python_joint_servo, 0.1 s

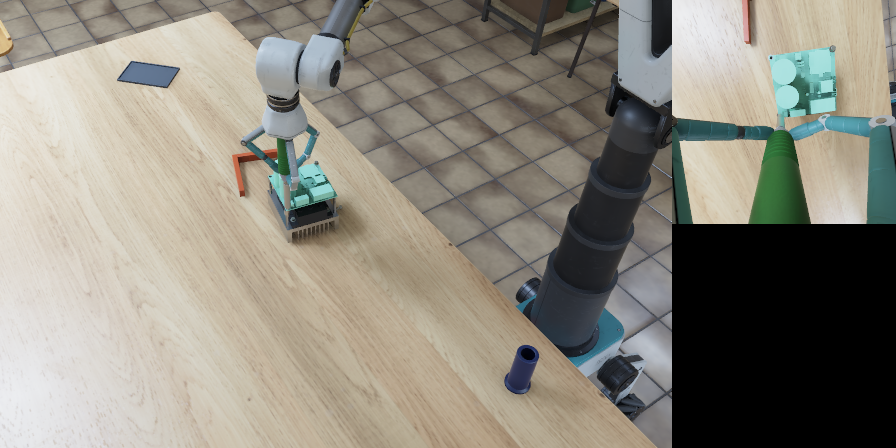R joints 67 51 -80 90 75 -84 -93, 597 -346 167, -3 -3 -100, -67 74 0, 21, tips 0 -19 165, 13 6 165, -16 8 165. Torso joints 487. Base. Camera 1096 591 1141, -38 -58 -72, -84 54 1
arm.servo_j([1.175, 0.884, -1.402, 1.570, 1.314, -1.469, -1.628])
arm.gripper.move(0.021)
arm.move_thumb(0.000, -0.019, 0.165)
arm.move_index(0.013, 0.006, 0.165)
arm.move_middle(-0.016, 0.008, 0.165)
torso.move(0.487)
base.move(0.000, 0.000, 0.000)

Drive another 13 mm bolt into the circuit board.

arm.servo_j([1.171, 0.883, -1.404, 1.567, 1.313, -1.463, -1.629])
arm.gripper.move(0.006)
arm.move_thumb(0.000, -0.002, 0.156)
arm.move_index(-0.003, -0.006, 0.150)
arm.move_middle(0.001, -0.007, 0.154)
